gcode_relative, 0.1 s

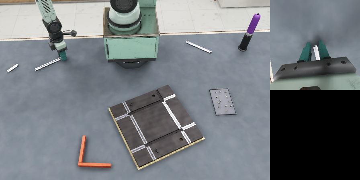R 1 -368 17, 0 0 -100, 86 51 0, 28. Camera 1001 -31 1071, -58 3 -81, 5 100 0

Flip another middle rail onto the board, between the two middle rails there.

G91 G1 X3.3 Y-6.2 Z1.6
